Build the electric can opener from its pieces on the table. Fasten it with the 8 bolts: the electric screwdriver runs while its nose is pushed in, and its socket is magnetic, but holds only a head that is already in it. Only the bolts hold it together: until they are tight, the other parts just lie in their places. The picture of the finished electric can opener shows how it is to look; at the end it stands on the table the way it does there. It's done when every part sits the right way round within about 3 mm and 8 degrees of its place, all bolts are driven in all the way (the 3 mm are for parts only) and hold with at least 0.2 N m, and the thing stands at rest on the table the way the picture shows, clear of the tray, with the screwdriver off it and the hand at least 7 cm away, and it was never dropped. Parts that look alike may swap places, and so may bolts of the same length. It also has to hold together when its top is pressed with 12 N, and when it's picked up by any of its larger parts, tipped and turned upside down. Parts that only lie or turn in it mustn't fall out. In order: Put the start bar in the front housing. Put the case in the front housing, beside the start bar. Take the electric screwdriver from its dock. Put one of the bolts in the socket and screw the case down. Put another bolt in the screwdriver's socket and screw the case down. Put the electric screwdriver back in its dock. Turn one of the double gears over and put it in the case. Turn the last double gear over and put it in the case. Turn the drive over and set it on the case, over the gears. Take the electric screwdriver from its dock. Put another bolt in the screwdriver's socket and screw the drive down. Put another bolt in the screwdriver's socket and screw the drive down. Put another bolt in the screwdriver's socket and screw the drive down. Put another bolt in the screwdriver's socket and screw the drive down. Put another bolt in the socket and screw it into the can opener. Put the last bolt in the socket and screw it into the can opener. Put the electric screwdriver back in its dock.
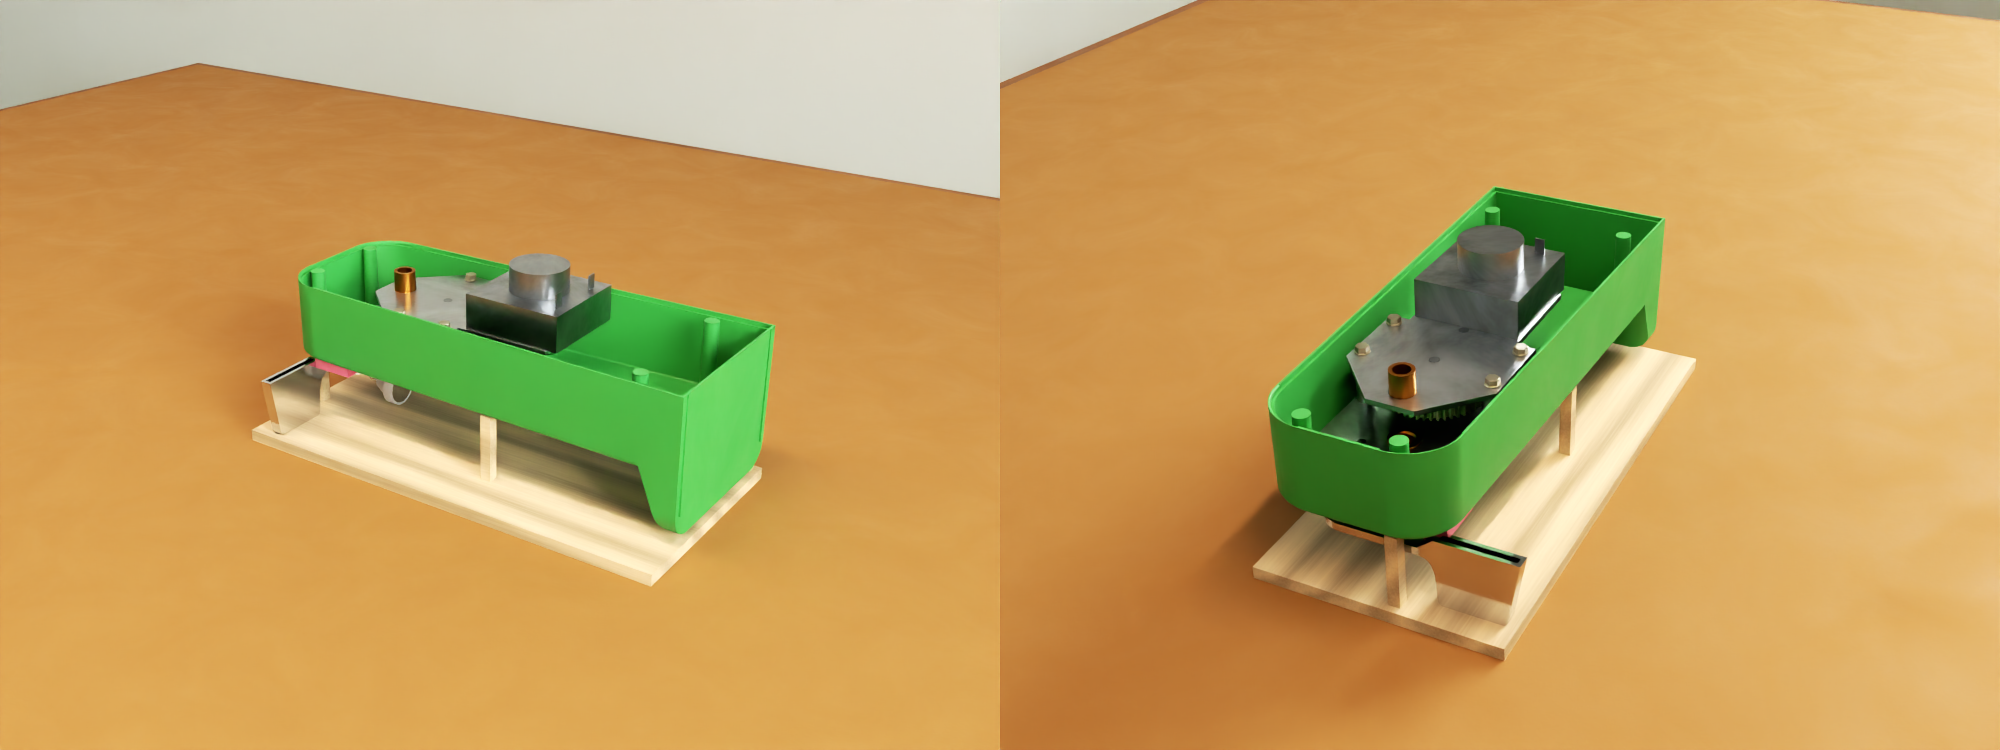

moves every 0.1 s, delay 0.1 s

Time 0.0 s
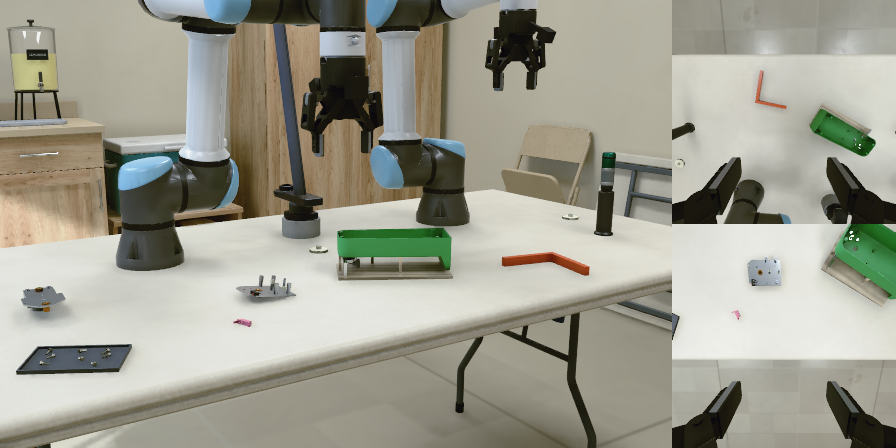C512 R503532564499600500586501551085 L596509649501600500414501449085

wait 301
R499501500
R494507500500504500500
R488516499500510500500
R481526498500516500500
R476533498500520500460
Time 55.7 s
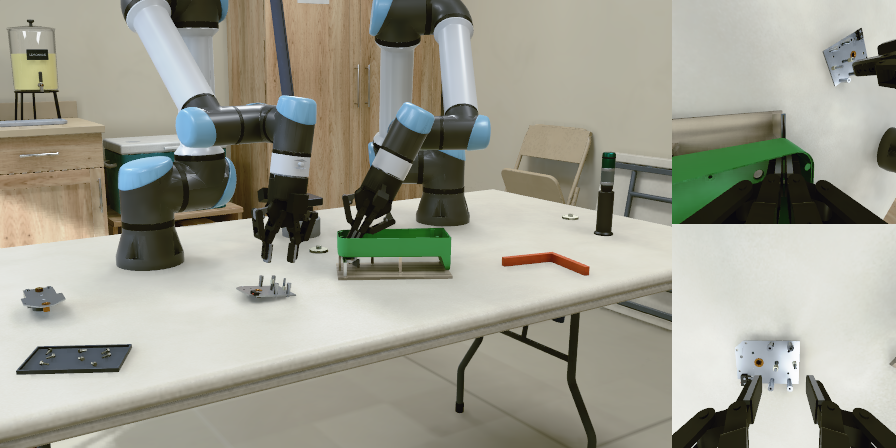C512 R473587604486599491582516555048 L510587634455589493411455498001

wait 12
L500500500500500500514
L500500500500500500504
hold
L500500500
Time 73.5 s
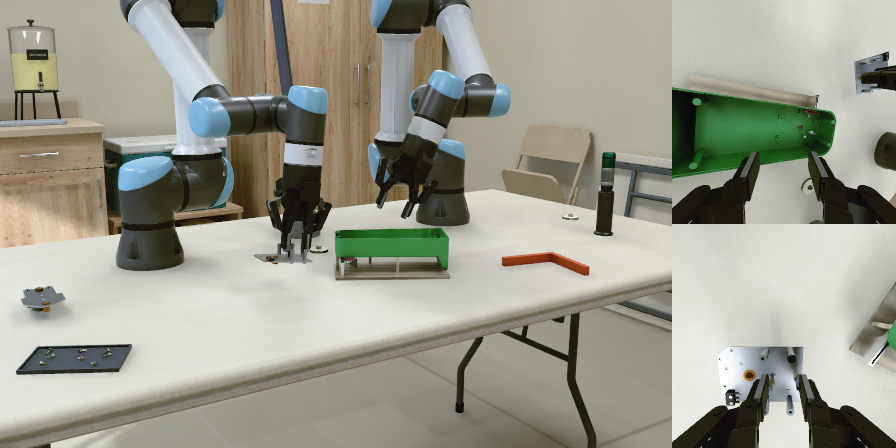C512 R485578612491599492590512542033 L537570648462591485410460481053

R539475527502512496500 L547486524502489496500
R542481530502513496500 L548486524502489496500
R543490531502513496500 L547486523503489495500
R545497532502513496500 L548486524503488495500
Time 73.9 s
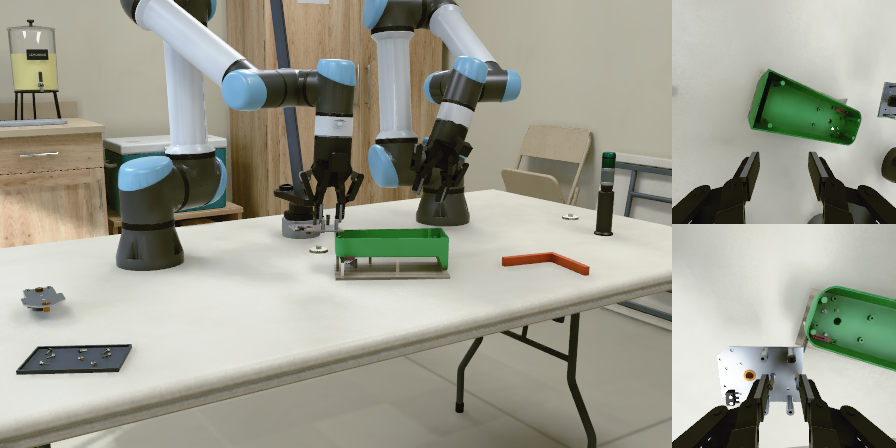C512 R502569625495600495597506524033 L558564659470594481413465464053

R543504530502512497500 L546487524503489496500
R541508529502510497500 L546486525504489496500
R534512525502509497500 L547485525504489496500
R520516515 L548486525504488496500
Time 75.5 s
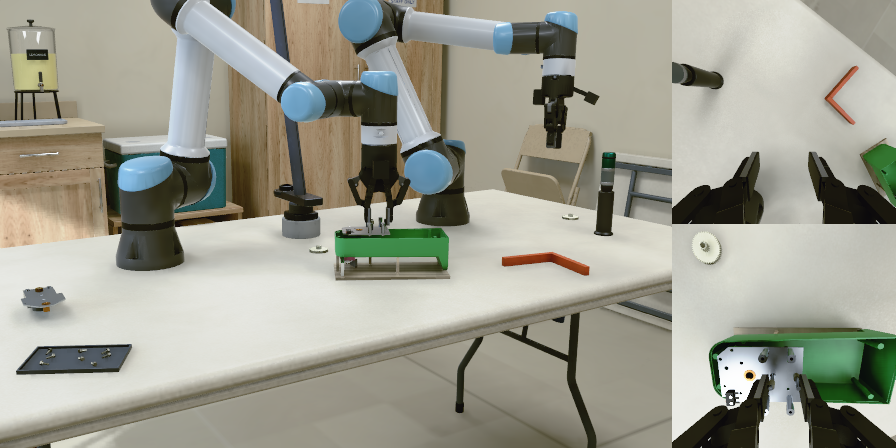C512 R524576641499600499600501503033 L639543704497599490454489412053

L548503525505488498500
L548505525505489499500
L547507525505489499500
L545508525505489499500
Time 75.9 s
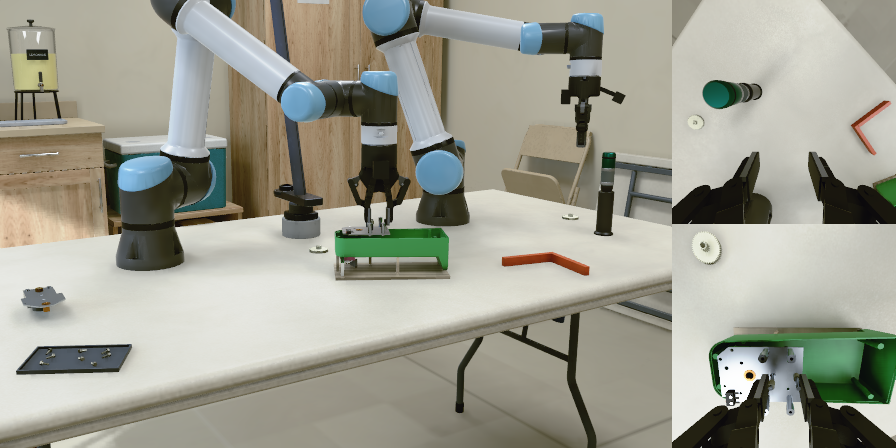C512 R524576641499600499600501503033 L659545716499600495470495405053

L539507522504491499500
L529505516503493499500
L519502510502495499500
L509501505
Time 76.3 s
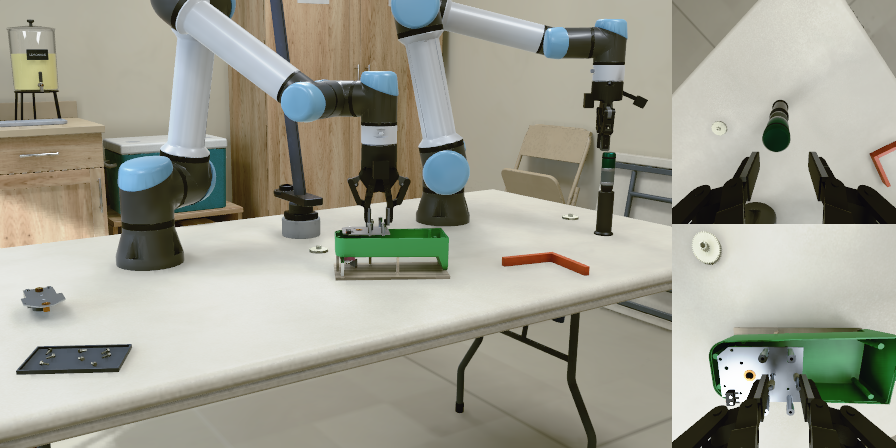C512 R524576641499600500600501503033 L673547724500600500482500402053

hold
hold
hold
hold
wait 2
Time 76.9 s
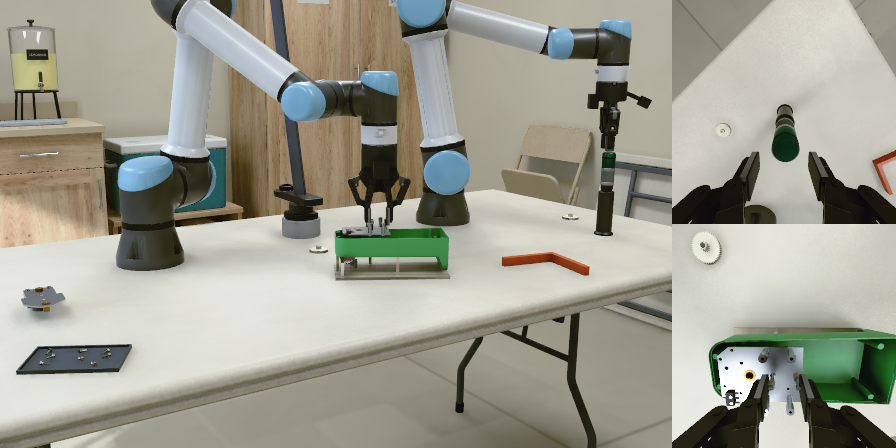C512 R524576641499600499600501503033 L675547725501600501483501401053

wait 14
R500502500
R500506500
R500509500
R500509500
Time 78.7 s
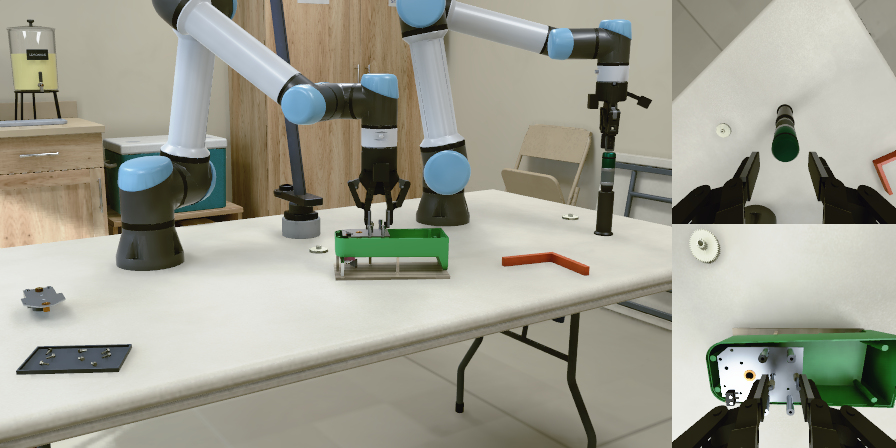C512 R524579641499600500600501503033 L675547725501600501483501401053

R500509499
R499508499
R499507499
R499506500
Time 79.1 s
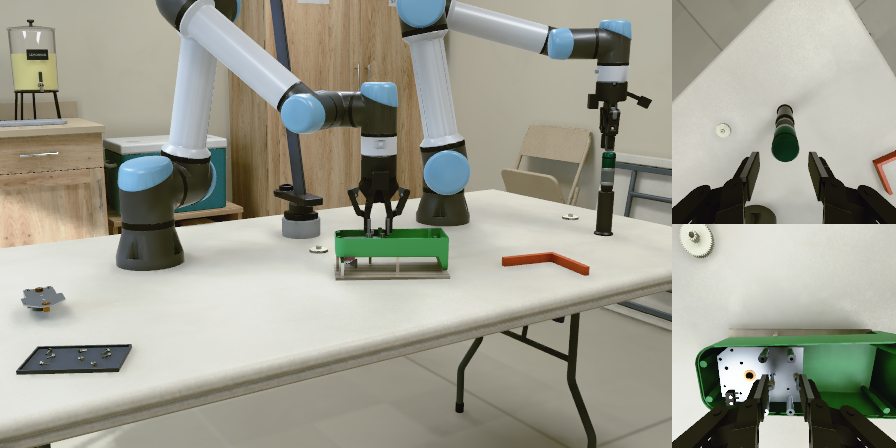C512 R523582641499600500600501503033 L675547725501600501483501401053

R499505500
hold
R500501500
hold
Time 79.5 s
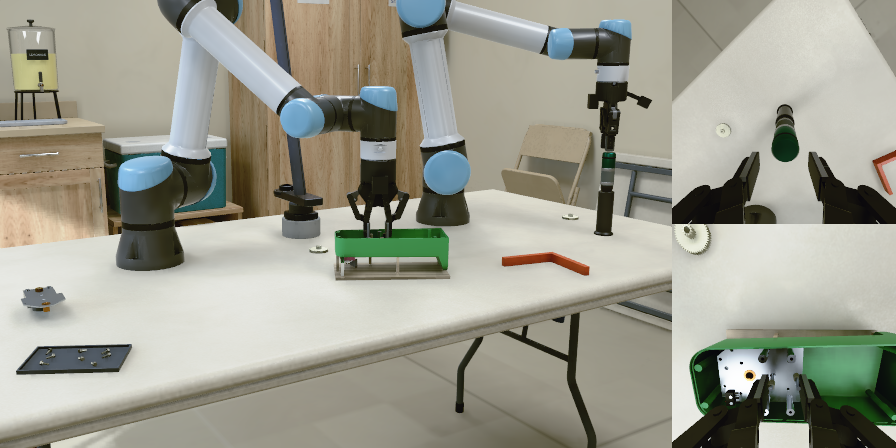C512 R523584641499600500600501503033 L675547725501600501483501401053

hold
R499499500
hold
R499500499
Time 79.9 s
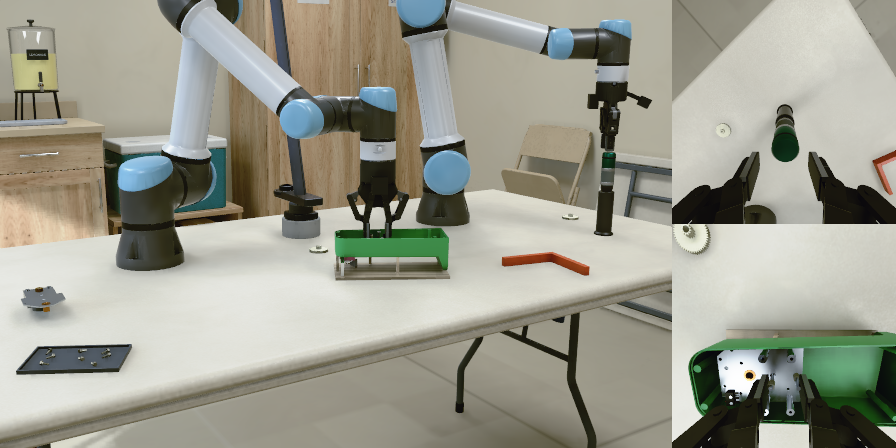C512 R523584641500600499600500503033 L675547725501600501483501401053

R500500499
R501500499
hold
R502499501
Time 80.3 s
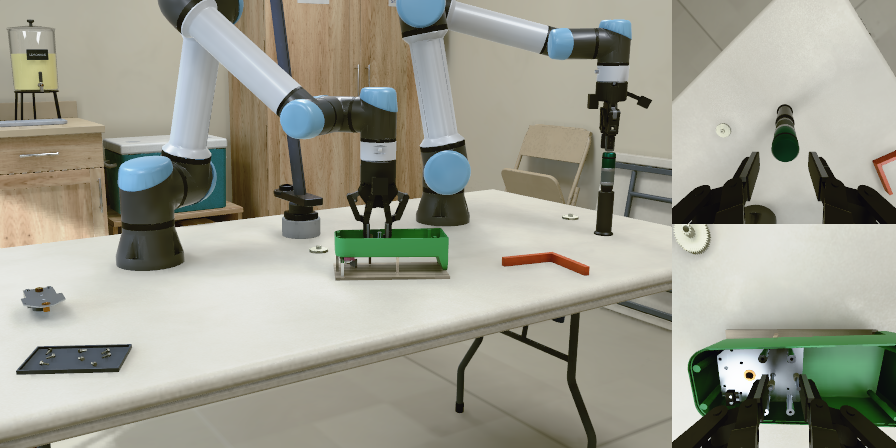C512 R523584640499600500600501503033 L675547725501600501483501401053

R501499501
R500499501
R499499501
R499500500
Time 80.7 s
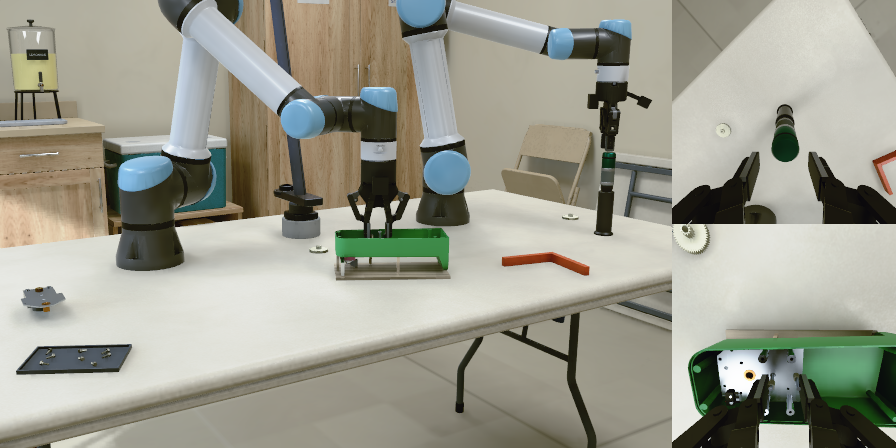C512 R523584641500600499600500504033 L675547725501600501483501401053

hold
R499500499
hold
R500500500
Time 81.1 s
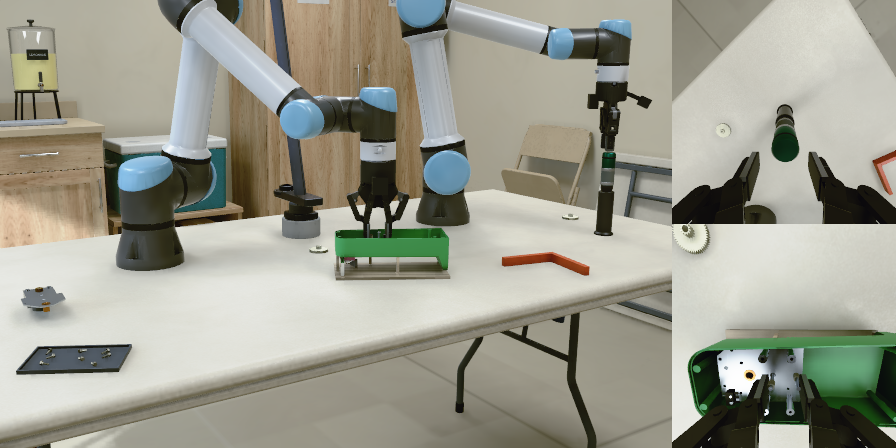C512 R523584641500600500600500503033 L675547725501600501483501401053

hold
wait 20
R500500500
R500501500
R500501500
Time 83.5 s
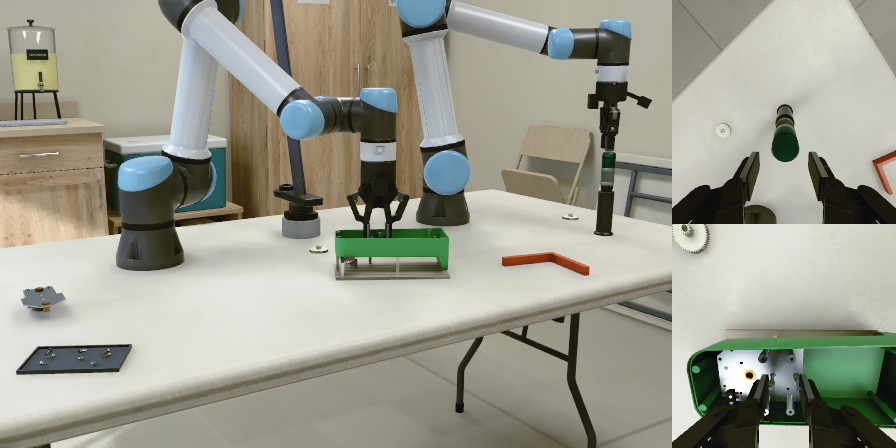C512 R523585641499600500600501503033 L675547725501600501483501401053

R500501500
R500501500
R500501500
hold
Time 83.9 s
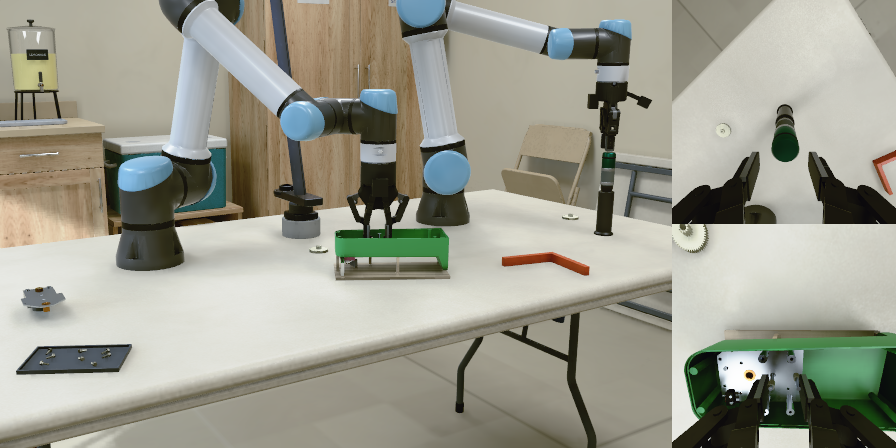C512 R523585641499600500600501503033 L675547725501600501483501401053

R499500500
R500500499
hold
R501500500
hold
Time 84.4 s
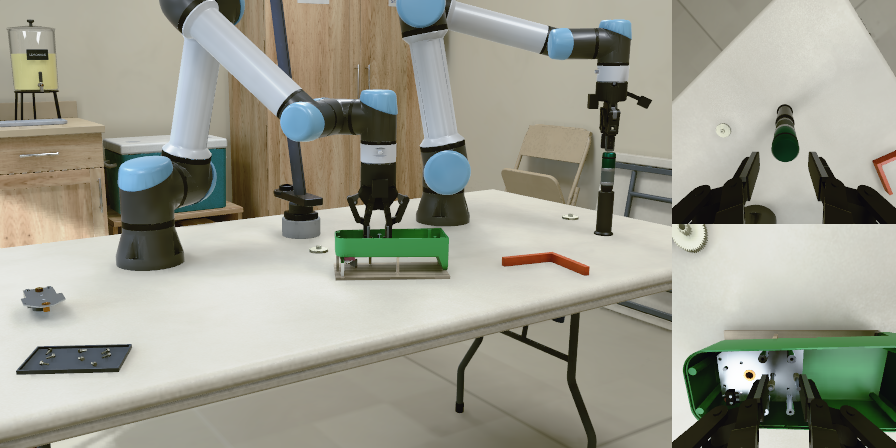C512 R523586641499600500600501503033 L675547725501600501483501401053

R501500501
hold
R500499501
R499499501
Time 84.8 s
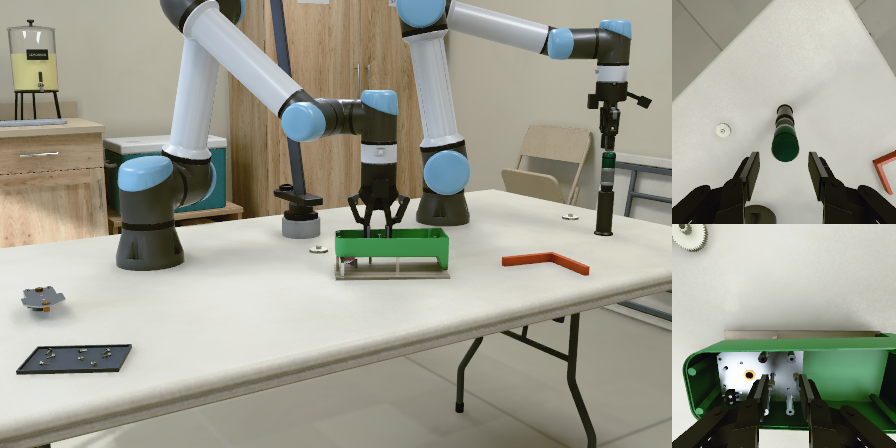C512 R523586641499600499600501504033 L675547725501600501483501401053

R499500500
hold
R500500499
hold
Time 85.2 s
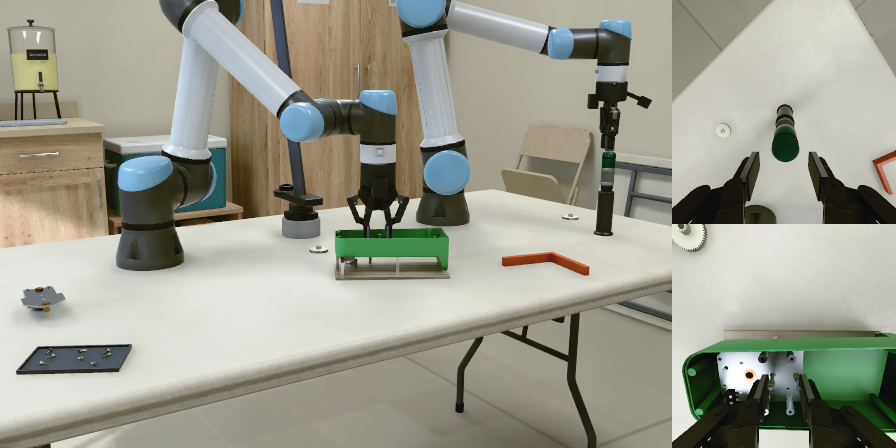C512 R523586641500600500600500503033 L675547725501600501483501401053

hold
R500500500
hold
R500501500
hold
R500500500
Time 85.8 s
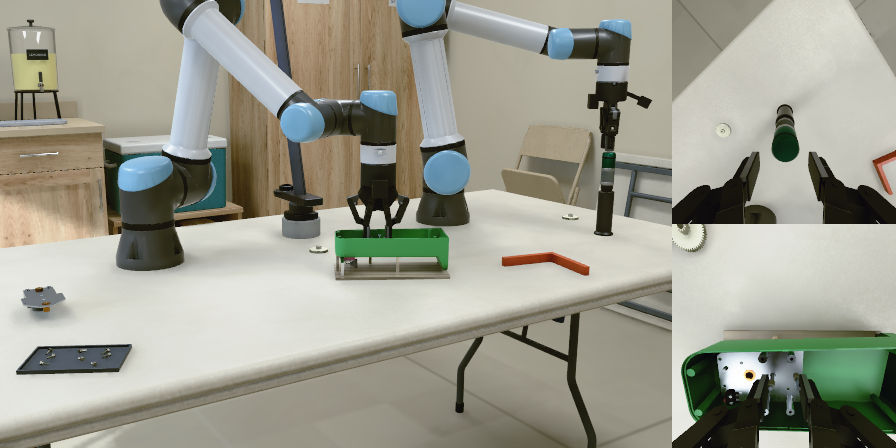C512 R523586641499600499600501503033 L675547725501600501483501401053

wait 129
R500500500500500500514 L500501500
R500500500500500500513 L503507499
L506516497
L504522498
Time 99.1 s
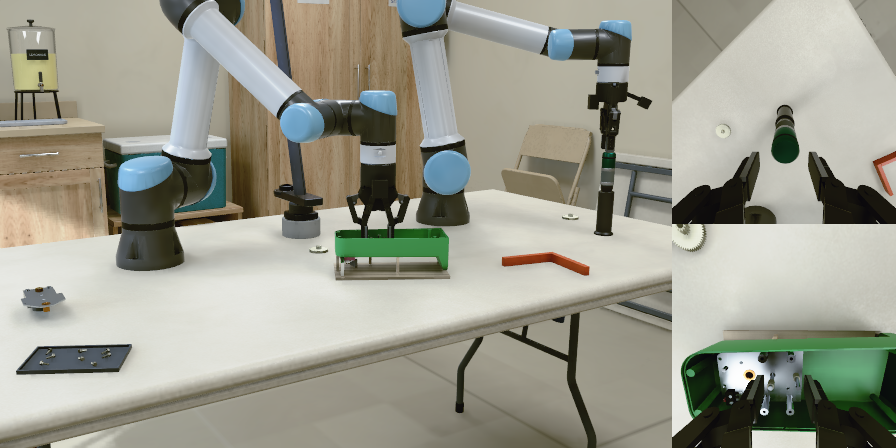C512 R523586641500600499600500503046 L676550725501600501483501401053

L502523499
R500493500 L501521500
R500484499 L500519500
R495480494 L499511500
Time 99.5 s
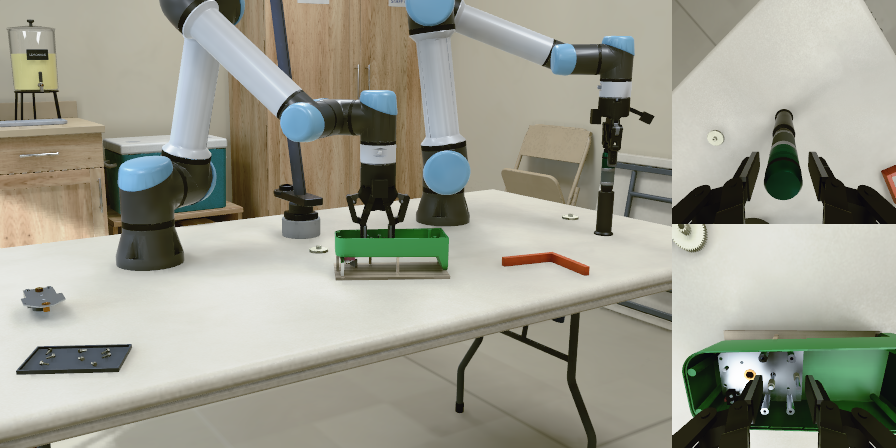C512 R523584641500600499600500503046 L677559724500600501483501401053

R486481486500501500500 L499504500500500499460
R476488477501502500500 L500500500500500499460
R468496469500502501500 L500500500500500500460
R464501464500502501500 L500500500500500500490
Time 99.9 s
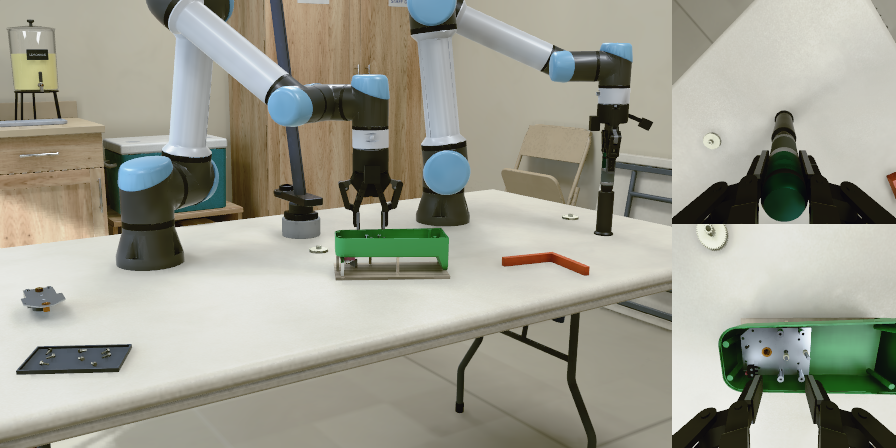C512 R516577633500600500600500502046 L676561724501600501483501401033

R463501462500502500464 L500500500500500500490
R462501462500503501500 L500500500500500500490
R463501463499503501500
R463501463499502501500
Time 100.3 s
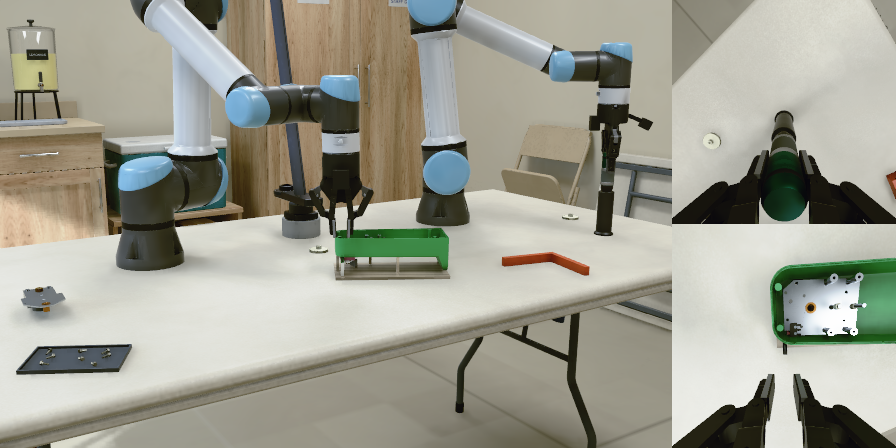C512 R499578617500600501600500498010 L676561724501600501483501401033

R463500463499502501500
R463501462500502501500
R463501461500503501500
R463501461499503501500
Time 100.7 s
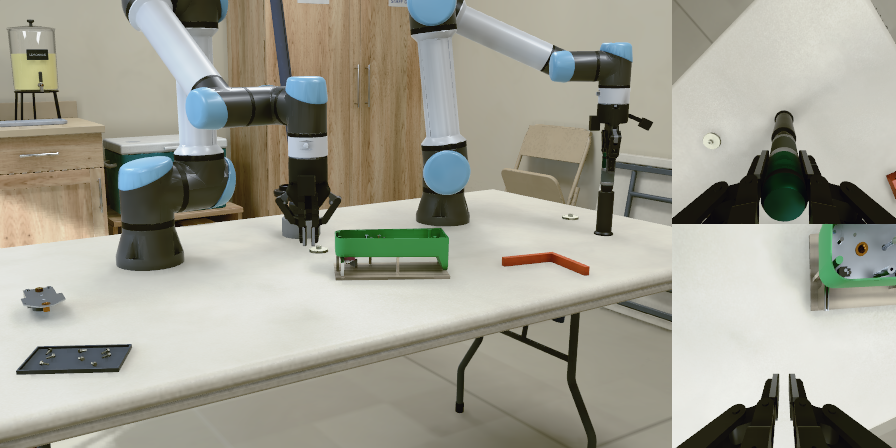C512 R483578600500600501600500495010 L676561724501600501483501401033

R464500461499502501500
R464500462499502501500
R463501463499503501500
R463502463
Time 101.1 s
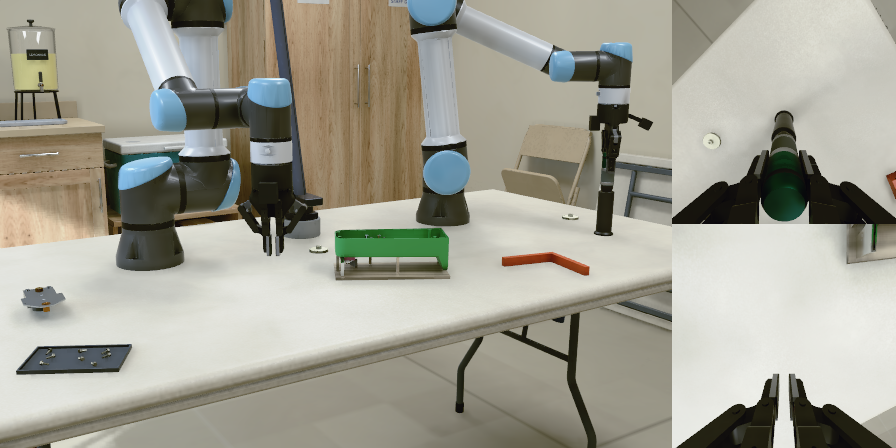C512 R467578584500600500600500491010 L676561724501600501483501401033

R463502462500502501500
R463501463500503501500
R464500465499503501500
R464501465499502501500
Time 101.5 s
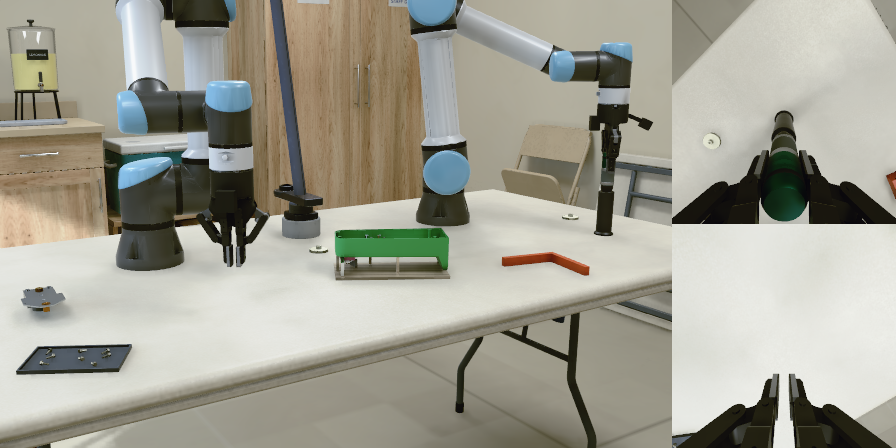C512 R451579568500600501599500487010 L676561724501600501483501401033

R463502463499502501500
R463502463500502501500
R463501464500503501500
R463501464499503500500
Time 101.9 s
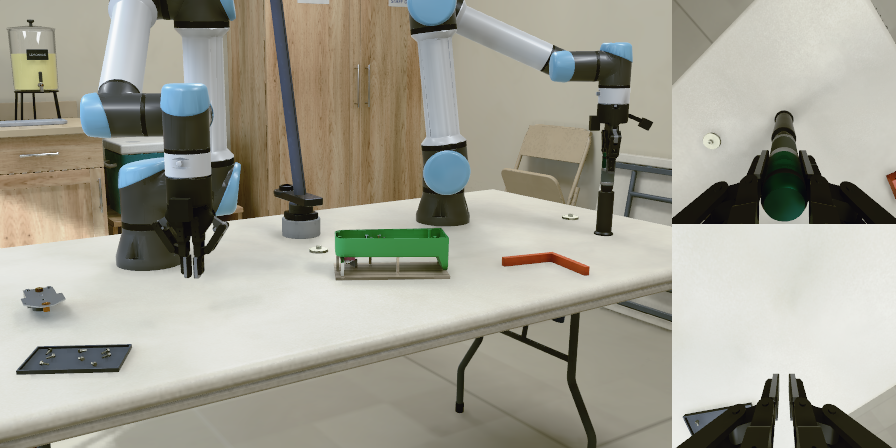C512 R435579552499600501599501484010 L676561724501600501483501401033

R463501464499502500500
R464500463499502501500
R464499463499503501500
R463499462
